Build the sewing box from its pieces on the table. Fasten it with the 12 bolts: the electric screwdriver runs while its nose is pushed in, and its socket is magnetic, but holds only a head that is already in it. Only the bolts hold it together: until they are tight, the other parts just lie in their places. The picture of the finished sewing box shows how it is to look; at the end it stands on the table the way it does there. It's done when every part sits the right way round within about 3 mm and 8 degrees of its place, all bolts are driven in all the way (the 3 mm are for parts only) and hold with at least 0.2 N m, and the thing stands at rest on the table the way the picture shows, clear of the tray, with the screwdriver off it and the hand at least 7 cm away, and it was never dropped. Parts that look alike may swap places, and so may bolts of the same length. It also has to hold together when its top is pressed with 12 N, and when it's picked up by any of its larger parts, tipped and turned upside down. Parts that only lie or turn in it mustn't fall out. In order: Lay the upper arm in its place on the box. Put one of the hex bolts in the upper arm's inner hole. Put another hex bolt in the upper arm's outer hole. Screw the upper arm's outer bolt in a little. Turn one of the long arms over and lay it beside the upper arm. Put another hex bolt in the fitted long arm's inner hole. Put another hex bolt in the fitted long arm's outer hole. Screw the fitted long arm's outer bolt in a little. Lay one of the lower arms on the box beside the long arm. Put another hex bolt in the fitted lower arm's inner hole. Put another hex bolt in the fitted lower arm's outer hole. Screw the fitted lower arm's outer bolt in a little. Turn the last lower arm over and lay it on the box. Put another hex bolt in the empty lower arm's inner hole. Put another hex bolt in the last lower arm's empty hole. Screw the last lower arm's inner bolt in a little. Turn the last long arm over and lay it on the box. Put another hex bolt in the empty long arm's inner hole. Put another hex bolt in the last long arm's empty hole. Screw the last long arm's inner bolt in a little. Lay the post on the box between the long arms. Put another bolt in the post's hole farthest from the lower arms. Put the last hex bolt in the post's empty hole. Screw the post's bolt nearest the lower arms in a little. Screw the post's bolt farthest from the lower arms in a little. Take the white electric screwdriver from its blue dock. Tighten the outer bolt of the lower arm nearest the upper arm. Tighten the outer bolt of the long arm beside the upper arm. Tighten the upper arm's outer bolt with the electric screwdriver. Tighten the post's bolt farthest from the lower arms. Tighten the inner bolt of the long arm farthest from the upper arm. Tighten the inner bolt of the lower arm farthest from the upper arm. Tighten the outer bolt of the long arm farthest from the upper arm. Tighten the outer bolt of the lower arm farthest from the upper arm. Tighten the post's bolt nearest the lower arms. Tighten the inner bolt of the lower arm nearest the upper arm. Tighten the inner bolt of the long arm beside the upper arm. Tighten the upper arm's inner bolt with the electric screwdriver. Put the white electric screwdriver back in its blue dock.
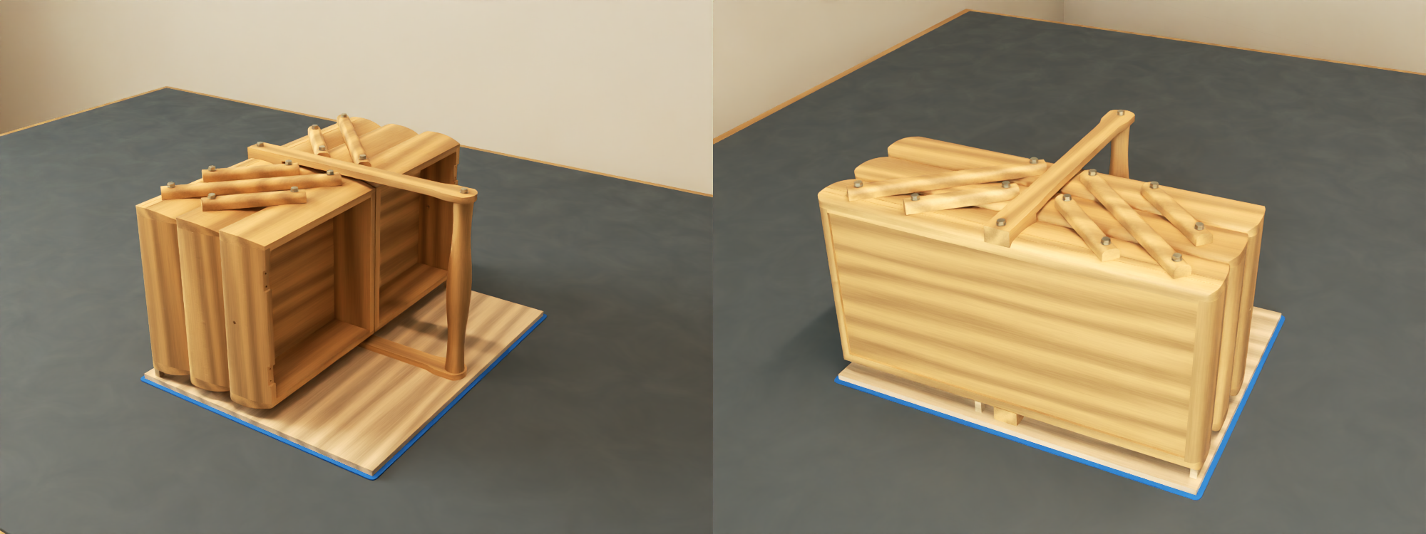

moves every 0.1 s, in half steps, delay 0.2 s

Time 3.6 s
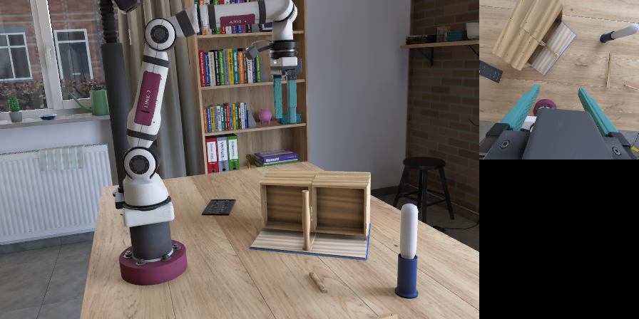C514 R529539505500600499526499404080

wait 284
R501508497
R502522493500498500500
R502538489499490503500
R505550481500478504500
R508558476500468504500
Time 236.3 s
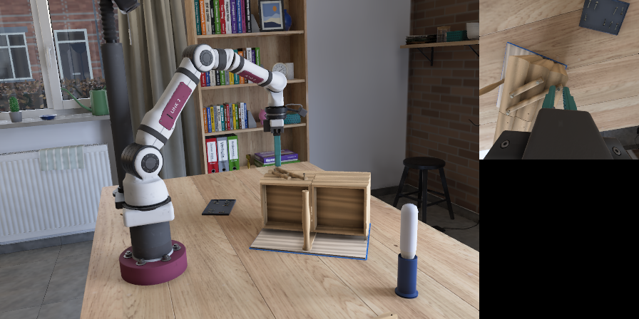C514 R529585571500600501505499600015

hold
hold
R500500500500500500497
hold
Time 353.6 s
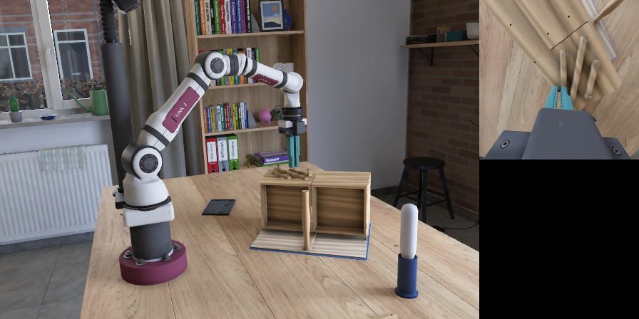C514 R541586568499600499414499449006

hold
hold
hold
hold
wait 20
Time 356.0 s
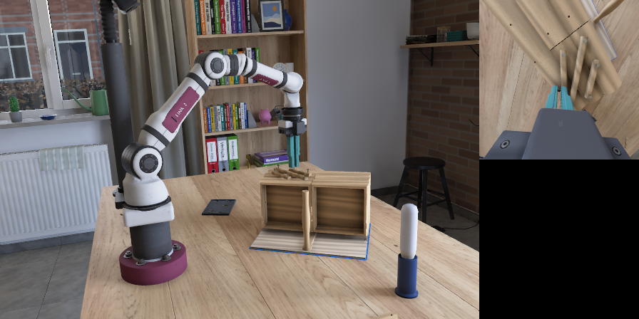C514 R541586568500600500414499449006

hold
hold
hold
hold
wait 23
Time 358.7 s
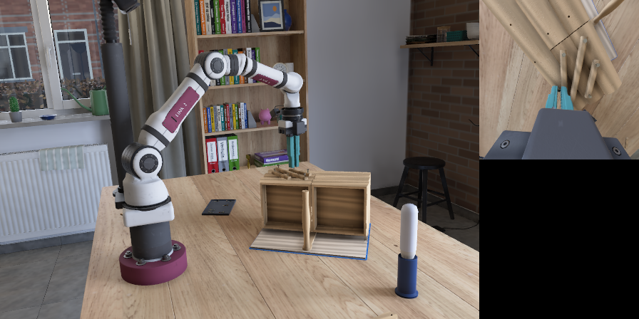C514 R541586568500600500414499449006

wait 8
R500502500
hold
R501500502500472500500
R498498501500430500500
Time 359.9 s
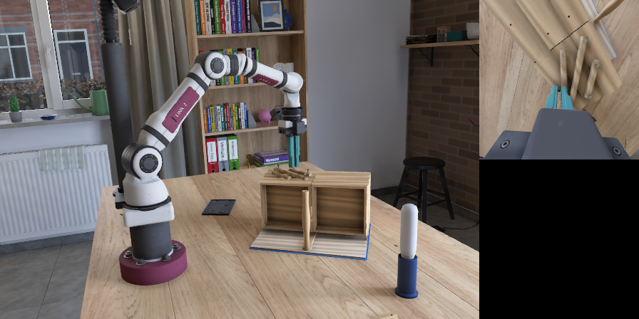C514 R541586568499600499414499449006

R498498501500400500500
R500498500500392500500
R500500500500390500500
R502500499500390500500
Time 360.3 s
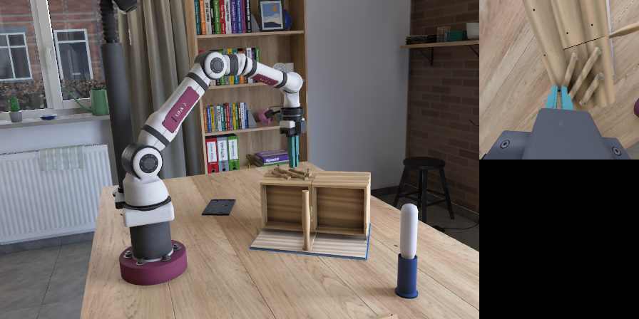C514 R541586568500600499435499424006

R502500499500390500500
R500500500500392500500
R500500500500390500500
R500500500500390500500
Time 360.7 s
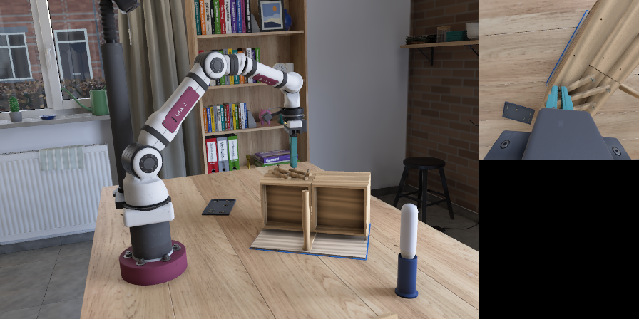C514 R541586568500600499520499402006

R500500500499390498500
R500500500499392498500
R500500500500390500500
R500500500500390500500
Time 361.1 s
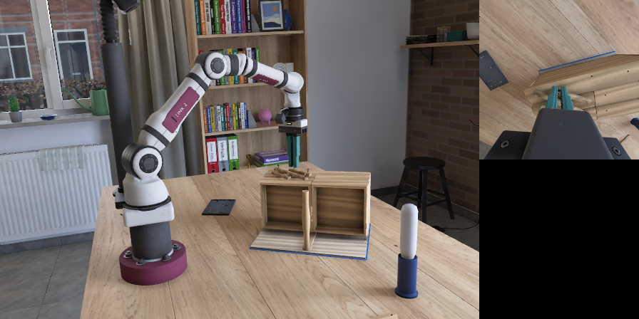C514 R541586568500600500584500446006

R500500500499390498500
R498500501499392498500
R500500500500390500500
R500500500500390500500
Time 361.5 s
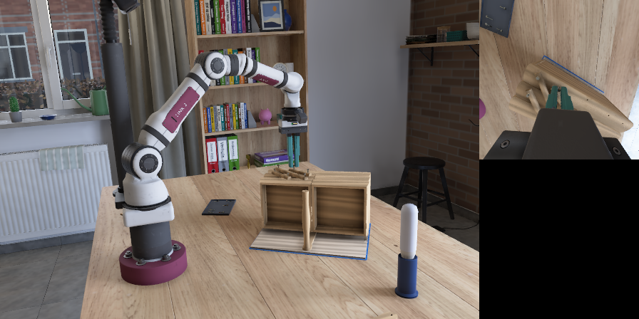C514 R540586568501600500597499523006

R500500500500390500500
R500500500500392500506
R500500500500420500500
R498500501500462500500
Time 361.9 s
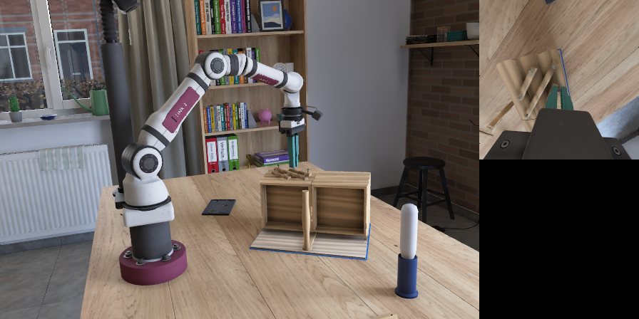C514 R540586567500600500551500586006

hold
hold
hold
hold
